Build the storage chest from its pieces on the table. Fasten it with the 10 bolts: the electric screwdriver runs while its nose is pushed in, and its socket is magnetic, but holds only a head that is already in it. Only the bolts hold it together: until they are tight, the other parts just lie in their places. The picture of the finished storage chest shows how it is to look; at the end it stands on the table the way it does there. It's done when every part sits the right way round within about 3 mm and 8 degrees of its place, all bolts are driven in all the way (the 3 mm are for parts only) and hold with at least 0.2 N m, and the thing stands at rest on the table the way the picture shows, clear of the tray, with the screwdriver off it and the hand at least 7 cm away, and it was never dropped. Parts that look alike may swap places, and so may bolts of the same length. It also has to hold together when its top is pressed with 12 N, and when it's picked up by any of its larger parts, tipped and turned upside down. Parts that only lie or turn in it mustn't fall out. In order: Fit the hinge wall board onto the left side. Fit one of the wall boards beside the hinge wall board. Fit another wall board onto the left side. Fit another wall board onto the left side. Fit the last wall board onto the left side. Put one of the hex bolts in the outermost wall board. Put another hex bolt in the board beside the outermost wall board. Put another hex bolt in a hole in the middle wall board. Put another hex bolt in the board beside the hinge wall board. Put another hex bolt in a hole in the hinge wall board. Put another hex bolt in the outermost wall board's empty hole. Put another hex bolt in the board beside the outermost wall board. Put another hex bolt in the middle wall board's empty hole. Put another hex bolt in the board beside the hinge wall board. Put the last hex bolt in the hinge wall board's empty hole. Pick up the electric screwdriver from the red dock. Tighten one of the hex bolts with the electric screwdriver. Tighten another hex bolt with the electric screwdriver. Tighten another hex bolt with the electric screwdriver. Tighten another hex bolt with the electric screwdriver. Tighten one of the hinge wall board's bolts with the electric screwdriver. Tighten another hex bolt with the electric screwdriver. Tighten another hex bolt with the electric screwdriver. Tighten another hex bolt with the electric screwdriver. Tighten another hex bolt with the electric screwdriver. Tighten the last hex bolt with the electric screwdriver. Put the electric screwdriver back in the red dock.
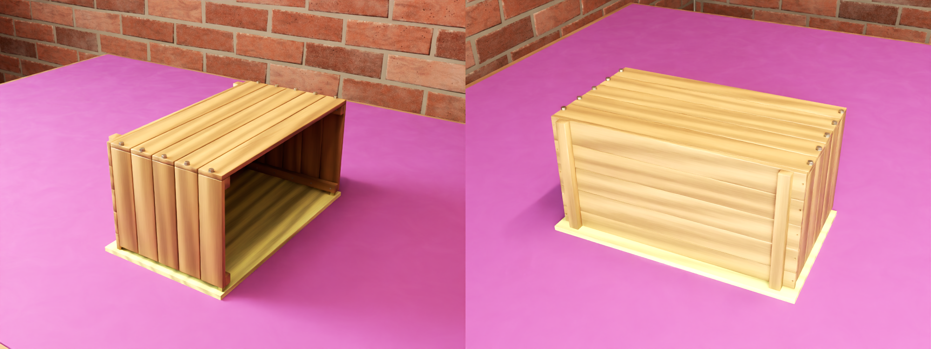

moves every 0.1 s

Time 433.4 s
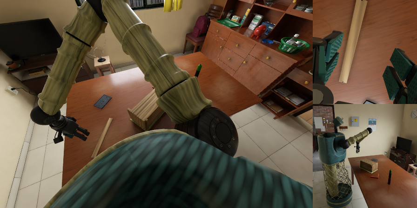C555 R391656303500600500401500516072e459524367 E450554

R520536533500499500500
R519538528500499500500e510521517
R517539525
R512536520501499500500
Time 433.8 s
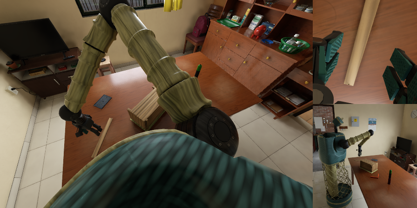C555 R399673314500600500401500515072e464532374 E450554

R507530515e499519507
R504523508500499500500
R503517504
R501511500
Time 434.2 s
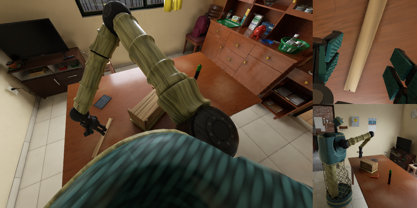C555 R401683318500600499401500514072e463540376 E450554

R499505499
hold
R500500500
hold
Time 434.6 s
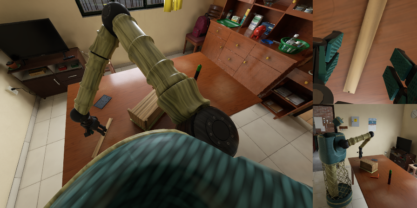C555 R400683318500600500401500514072e462540376 E450554

hold
hold
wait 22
R500502500500500500471
R500507499
